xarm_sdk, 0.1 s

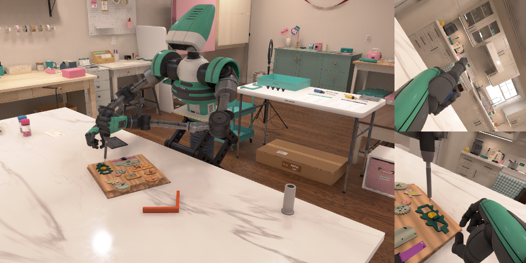R 594 -94 73, 19 42 -89, 94 19 29, 3, tips 17 34 106, 18 60 108, 6 43 74, -10 40 66, -22 39 59. L 659 1 277, 54 -81 21, -84 -55 4, 0, tips 66 -95 79, 21 -39 76, 5 -38 75, -11 -33 71, -29 -42 73. Base. Camera 1405 1268 713, -70 -63 -34, -68 74 2
right.set_servo_cartesian([593.8, -94.2, 72.6, 161.7, -21.2, 108.2])
right.set_gripper_position(28)
right.move_thumb(17.3, 33.7, 106.5)
right.move_index(18.0, 60.5, 107.9)
right.move_middle(6.3, 43.3, 74.2)
right.move_ring(-9.8, 39.9, 66.0)
right.move_little(-21.7, 38.9, 59.3)
left.set_servo_cartesian([659.2, 1.3, 277.2, 10.5, -77.6, 112.9])
left.set_gripper_position(0)
left.move_thumb(65.7, -95.0, 79.4)
left.move_index(21.4, -39.1, 76.1)
left.move_middle(5.1, -37.8, 75.3)
left.move_ring(-11.2, -33.4, 70.8)
left.move_little(-28.5, -42.1, 73.5)
base.move(0.0, 0.0, 0.0)

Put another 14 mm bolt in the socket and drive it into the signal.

right.set_servo_cartesian([632.4, -70.5, 80.4, 160.1, -10.0, 112.6])
right.set_gripper_position(26)
right.move_thumb(17.4, 33.8, 106.5)
right.move_index(17.9, 60.6, 107.9)
right.move_middle(6.2, 42.9, 73.7)
right.move_ring(-9.9, 39.9, 66.1)
right.move_little(-21.5, 38.9, 59.3)
left.set_servo_cartesian([694.9, -4.1, 260.5, -1.3, -85.5, 130.6])
left.move_thumb(64.4, -95.2, 79.7)
left.move_index(21.4, -39.9, 70.8)
left.move_middle(5.5, -39.4, 68.7)
left.move_ring(-11.2, -34.9, 65.5)
left.move_little(-28.6, -41.8, 71.8)
